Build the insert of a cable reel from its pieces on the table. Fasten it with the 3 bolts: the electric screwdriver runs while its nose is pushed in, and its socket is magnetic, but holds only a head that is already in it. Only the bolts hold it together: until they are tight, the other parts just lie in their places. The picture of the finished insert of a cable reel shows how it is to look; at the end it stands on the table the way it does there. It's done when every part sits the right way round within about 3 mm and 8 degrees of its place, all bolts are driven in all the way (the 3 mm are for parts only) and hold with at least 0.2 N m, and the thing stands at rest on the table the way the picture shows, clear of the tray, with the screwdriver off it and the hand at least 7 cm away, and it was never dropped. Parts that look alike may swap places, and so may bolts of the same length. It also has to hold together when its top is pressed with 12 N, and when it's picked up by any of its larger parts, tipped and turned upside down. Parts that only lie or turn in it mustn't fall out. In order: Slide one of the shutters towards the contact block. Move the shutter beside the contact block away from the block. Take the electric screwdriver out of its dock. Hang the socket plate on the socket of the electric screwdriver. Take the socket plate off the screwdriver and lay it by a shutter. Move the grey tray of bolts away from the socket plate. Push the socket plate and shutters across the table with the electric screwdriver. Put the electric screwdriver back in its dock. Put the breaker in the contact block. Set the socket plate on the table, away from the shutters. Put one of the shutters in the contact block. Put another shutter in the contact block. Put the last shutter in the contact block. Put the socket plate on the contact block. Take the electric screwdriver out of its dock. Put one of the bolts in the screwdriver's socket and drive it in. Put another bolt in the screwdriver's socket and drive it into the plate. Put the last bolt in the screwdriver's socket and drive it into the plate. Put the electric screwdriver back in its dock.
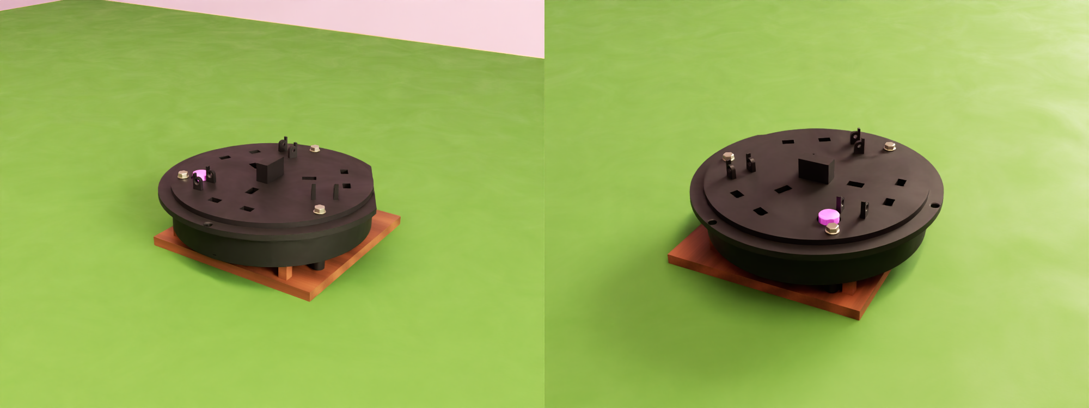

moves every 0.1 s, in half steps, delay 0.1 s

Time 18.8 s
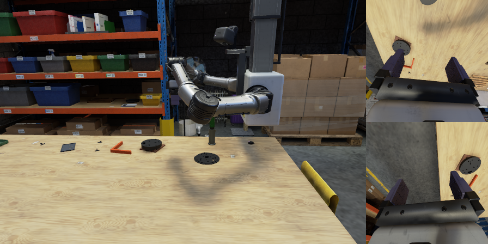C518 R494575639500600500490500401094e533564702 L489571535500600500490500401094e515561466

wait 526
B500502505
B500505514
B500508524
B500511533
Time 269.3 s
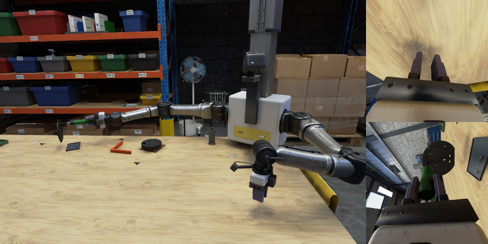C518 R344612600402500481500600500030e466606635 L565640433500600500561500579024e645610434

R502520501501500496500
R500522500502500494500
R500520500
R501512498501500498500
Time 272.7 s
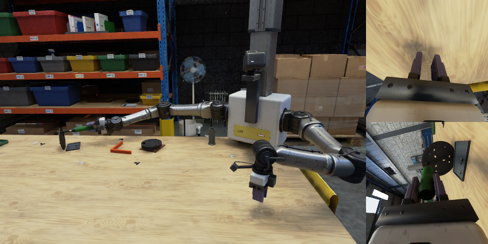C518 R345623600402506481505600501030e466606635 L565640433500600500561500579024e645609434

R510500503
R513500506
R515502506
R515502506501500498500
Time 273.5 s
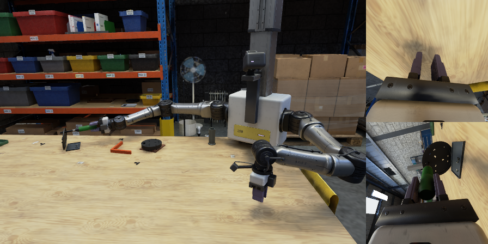C518 R349622602402509482508600503030e469604641 L565640433500600500561500579024e645609435

R493490496506500485500
R501488496506498485500
R516492502506498487500
R535498509503498488500
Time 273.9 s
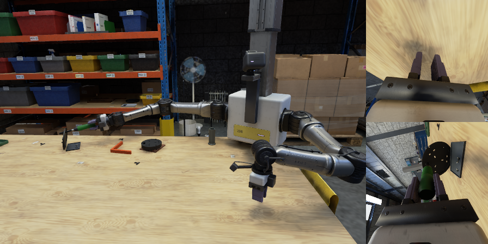C518 R348619601403517482517598506030e469601641 L565640433500600500561500579024e645609434

R549502517503500490500
R553504525
R550508522
R537508518
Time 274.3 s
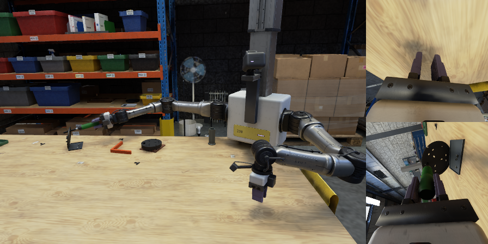C518 R356618603404519481518598506031e474601650 L565640432500600500561500579024e645609434

R524512511504500493500
R511514505502502499500
R505516503500502500500
R507516504499502502500
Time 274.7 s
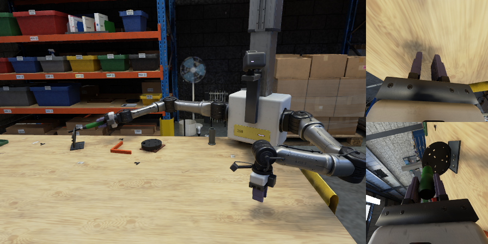C518 R360619605403517481516599505030e476601653 L565640433500600500561500579024e645609435

R511518505499500504500
R511518505499500504500
R511516505499500504500
R509512505498500506500
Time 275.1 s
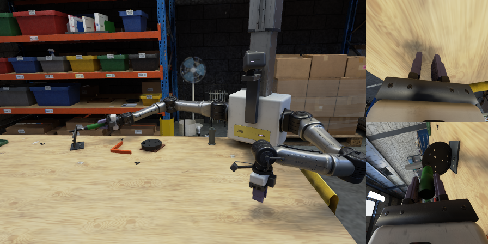C518 R362621606402510481509600503030e477602655 L565640433500600500561500579024e645609434

R507508504497500505500
R503500503497500505500
R498494499498500508500
R490486497498500508500
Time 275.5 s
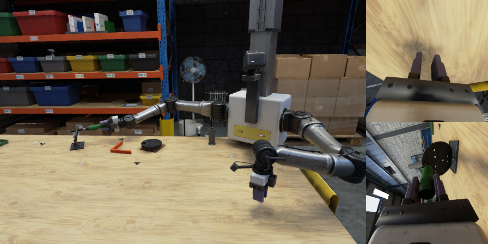C518 R364622606402505481505600501030e477602655 L565640433500600500561500579024e645609434

R485480494498500508500
R483472493
R483468493497500505500
R483464495497502505500
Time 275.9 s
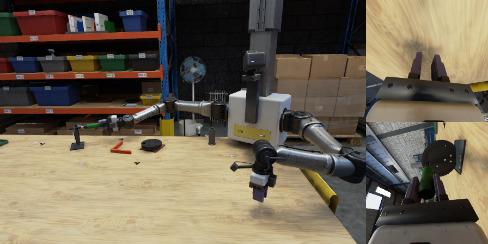C518 R361618605402502481502600500030e476602653 L565640433500600500561500579024e645609434

R487464494498500506500
R489470495
R492478498499500504500
R496486499
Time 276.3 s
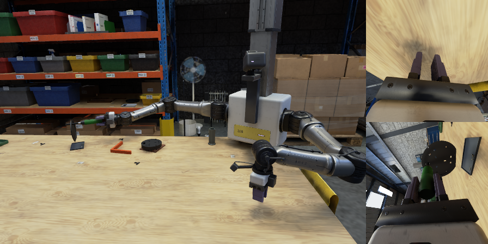C518 R358612604402499481500600499030e475601651 L565640433500600500561500579024e645609435

R498492499
hold
hold
hold
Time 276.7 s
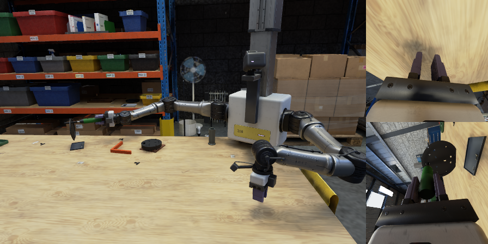C518 R358611604402499481499600499030e475601651 L565640433500600500561500579024e645609435

hold
hold
hold
hold
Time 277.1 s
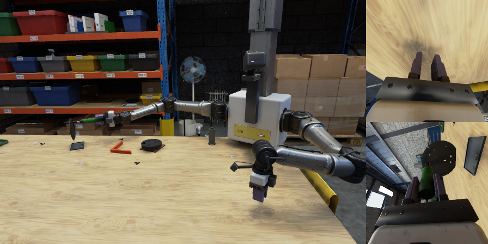C518 R358611604402499481499600499030e475601651 L565640433500600500561500579024e645609435

hold
hold
hold
hold
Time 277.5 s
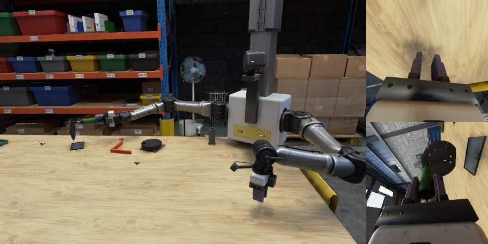C518 R358611604402499481499600499030e475601651 L565640433500600500561500579024e645609434

hold
hold
hold
hold
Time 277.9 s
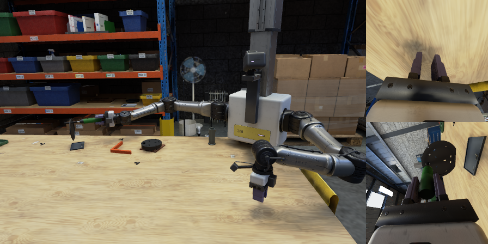C518 R358611604402499481499600499030e475601651 L565640433500600500561500579024e645609434

hold
hold
hold
hold
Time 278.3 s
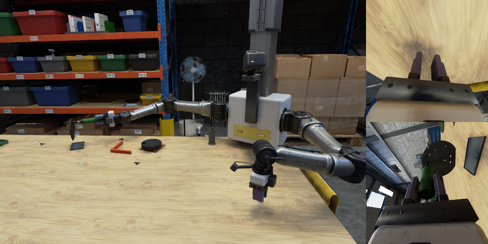C518 R358611604402499481499600499030e475601651 L565640433500600500561500579024e645609434

hold
hold
hold
hold
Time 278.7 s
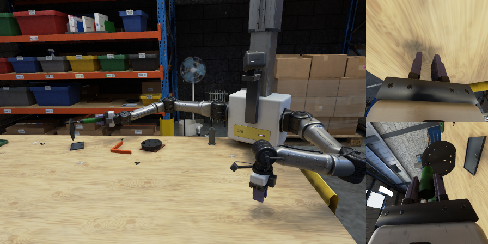C518 R358611604402499481499600499030e475601651 L565640433500600500561500579024e645609434

hold
hold
hold
hold
hold
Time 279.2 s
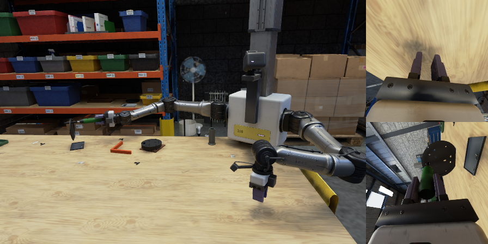C518 R358611604402499481499600499030e475601651 L565640433500600500561500579024e645609434

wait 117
R494496498
R488496497
R477496492
R470496490
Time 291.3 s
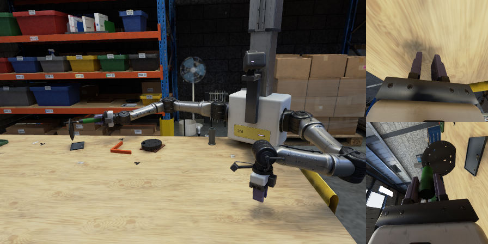C518 R355611604402499481499600499030e473601649 L565640433500600500561500579024e645609435

R464496486
R464498486499502502500
R472498488
R484498491
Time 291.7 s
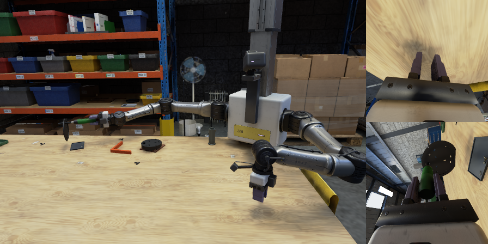C518 R348611601402499482499600499030e468601640 L565640433500600500561500579024e645609434

R492498498
hold
hold
hold
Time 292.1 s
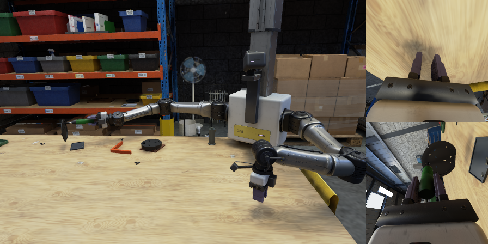C518 R347611601402499482499600499030e468601639 L565640433500600500561500579024e645609435

hold
hold
hold
hold
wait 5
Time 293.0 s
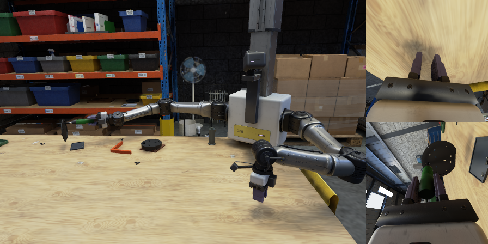C518 R347611601402499482499600499030e468601639 L565640433500600500561500579024e645609434

hold
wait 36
R500500500
R500504500500500500500
R500510500501500498500
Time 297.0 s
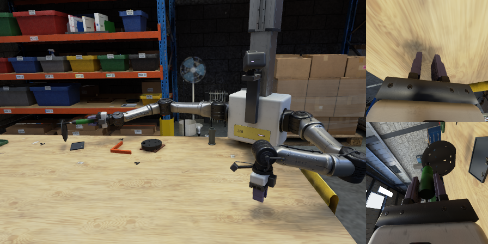C518 R347612601402499482499600500030e468602639 L565640433500600500561500579024e645609435

R501518498501500496500
R501524498502500494500
R500524500502500494500
R499518502501500496500
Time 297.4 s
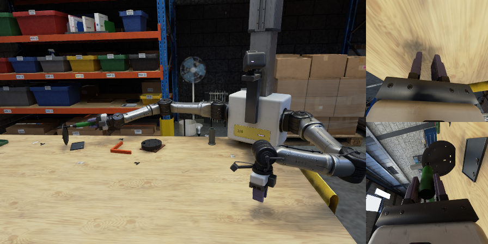C518 R347617601402504482504600501030e468602639 L565640433500600500561500579024e645609435

R498512499501500498500
R498506499501500498500
hold
hold
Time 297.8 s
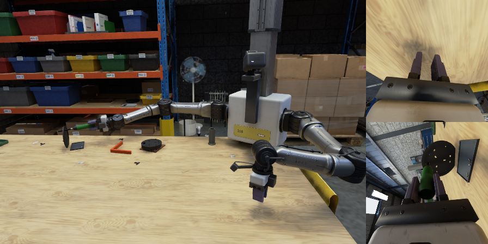C518 R347620601402507482507600502030e468602638 L565640433500600500561500579024e645609435

R500496500
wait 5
R500498500
R500502500
R498504499
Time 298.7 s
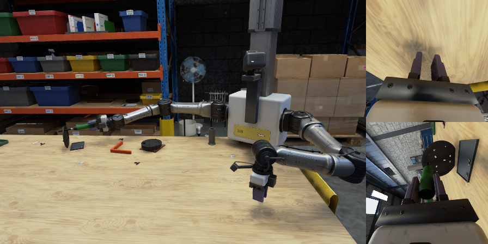C518 R347620601402507482507600502030e468602638 L565640433500600500561500579024e645609435

R498506499
R501506498
R500506500
R500506500
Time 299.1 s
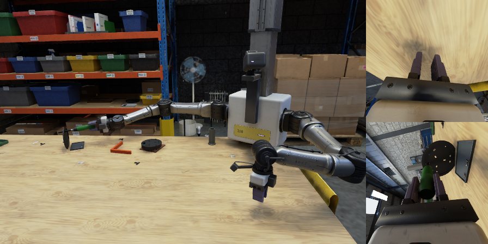C518 R347622601402507482507600502030e467603638 L565640433500600500561500579024e645609434

R500504500
R500504500
hold
hold
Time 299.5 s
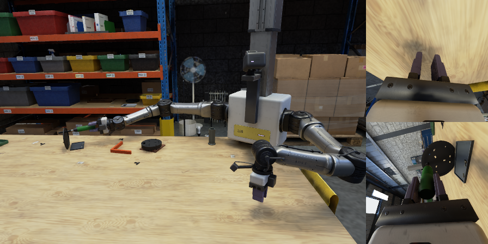C518 R347623601402506482506600501030e467603638 L565640433500600500561500579024e645609435

hold
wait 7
R502500501
R506500502
R510500503
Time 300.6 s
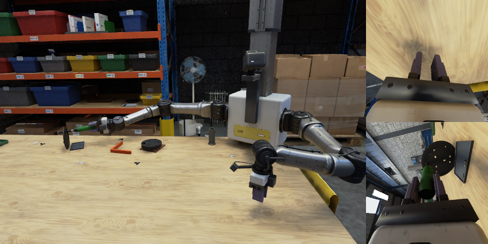C518 R348623601402506482506600501030e468603639 L565640433500600500561500579024e645609434

R512500503
R515500506
R515500506501500498500
R514500504501500496500
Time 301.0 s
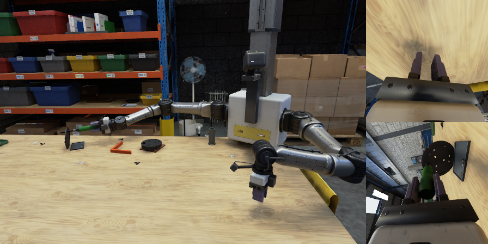C518 R351623602402506482506600501030e469603642 L565640433500600500561500579024e645609434

R510498503502500494500
R503494503502500492500
R496492501505498491500
R492492498506498487500
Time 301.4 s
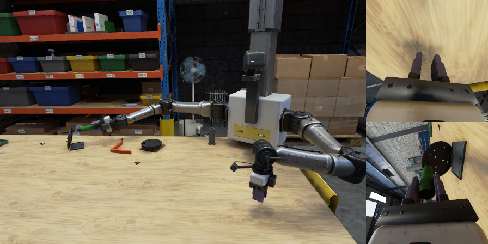C518 R351621603402511483511599503030e470602644 L565640433500600500561500579024e645609434

R497490497506500485500
R512494501506500485500
R533498509505498489500
R551502518503498490500
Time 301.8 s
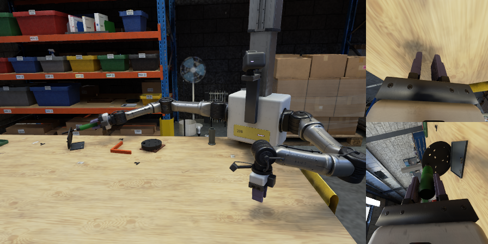C518 R353619602403518482518598506030e471600646 L565640432500600500561500579024e645609434

R560506524
R552508522
R541510517505502491500
R526510511504502493500
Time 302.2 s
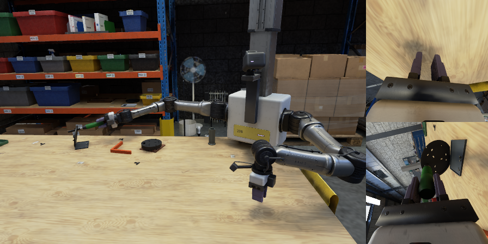C518 R361618605404519482518598506031e477601654 L565640433500600500561500579024e645609434

R515512506501502496500
R512514507501502498500
R512514507500502500500
R514514510499502504500
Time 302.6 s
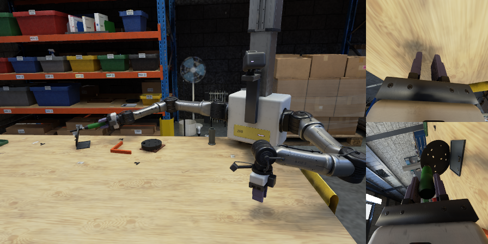C518 R363620606403515482514599505031e478602656 L565640433500600500561500579024e645609434

R516514509498502506500
R516512509498502506500e510512511
R514510508498502506500
R511506507498500506500
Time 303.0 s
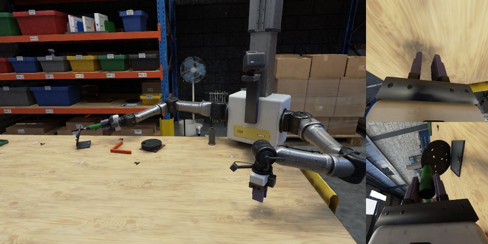C518 R365622607402507482507600502030e479604658 L565640433500600500561500579024e645610434

R507500506497500505500
R501494502497500505500
R498488501498502506500
R490480497498500506500
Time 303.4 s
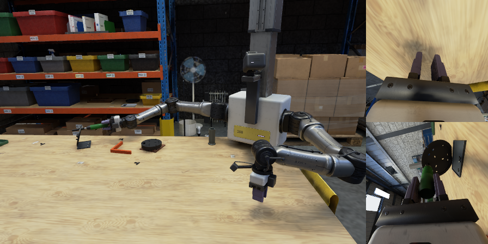C518 R366622607402504482504600501030e479604658 L565640433500600500561500579024e645610434

R485474494498500508500
R481466493
R481462495497500505500
R485464496497500505500
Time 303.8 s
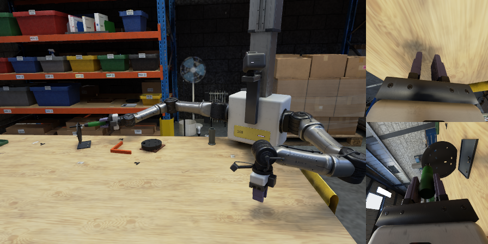C518 R362616606402501482501600500030e477603655 L565640433500600500561500579024e645610434

R488470497
R492476498
R495482497
hold
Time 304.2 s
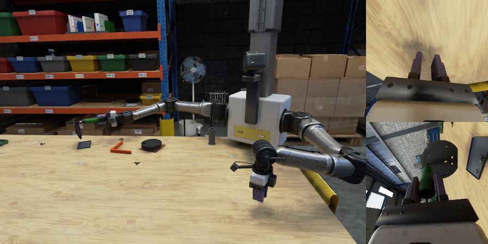C518 R361611605402500482500600499030e476603654 L565640433500600500561500579024e645610434

R498496499499500504500
hold
hold
hold
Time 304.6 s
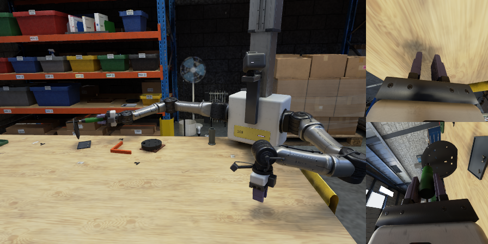C518 R360611605402499482499600499030e476603654 L565640433500600500561500579024e645610434

hold
hold
R500496500
hold
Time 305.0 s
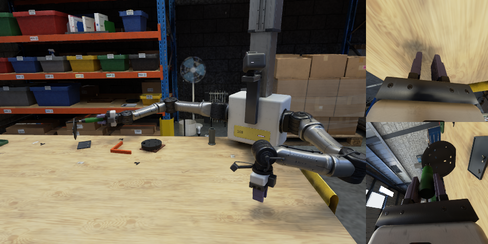C518 R360611605402499482499600499030e476603654 L565640433500600500561500579024e645610434

hold
hold
hold
hold
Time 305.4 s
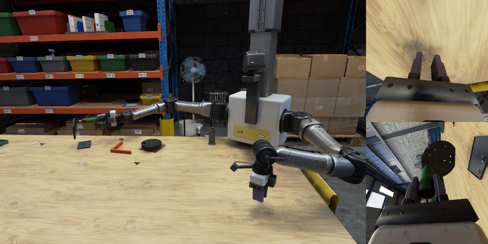C518 R360611605402499482499600499030e476603654 L565640433500600500561500579024e645610434

hold
hold
hold
hold
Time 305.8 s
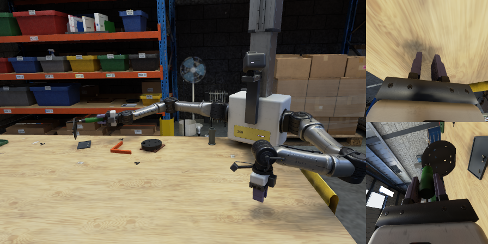C518 R360611605402499482499600499030e476603654 L565640433500600500561500579024e645610434

hold
hold
hold
hold
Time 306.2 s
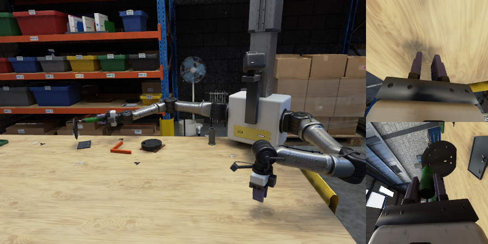C518 R360611605402499482499600499030e476603654 L565640433500600500561500579024e645610434

hold
hold
hold
hold
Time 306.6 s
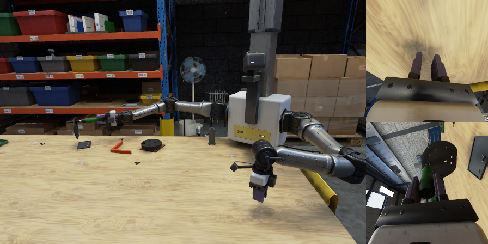C518 R360611605402499482499600499030e476603654 L565640433500600500561500579024e645610434

hold
hold
hold
hold
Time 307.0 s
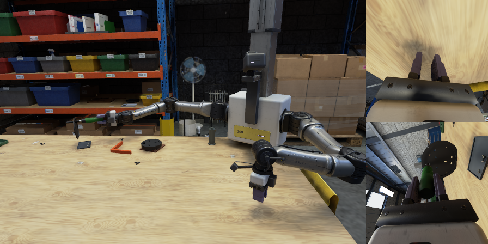C518 R360611605402499482499600499030e476603654 L565640433500600500561500579024e645610434

hold
hold
hold
hold
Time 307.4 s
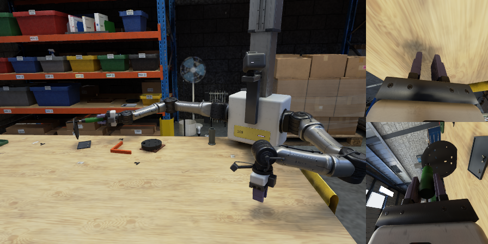C518 R360611605402499482499600499030e476603654 L565640433500600500561500579024e645610434

hold
hold
hold
hold
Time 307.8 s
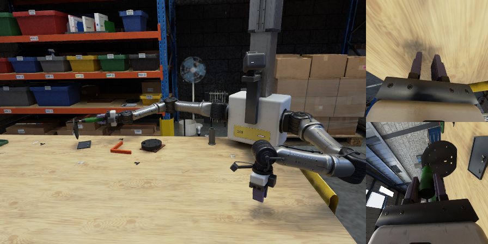C518 R360611605402499482499600499030e476603654 L565640433500600500561500579024e645610434

hold
hold
hold
hold
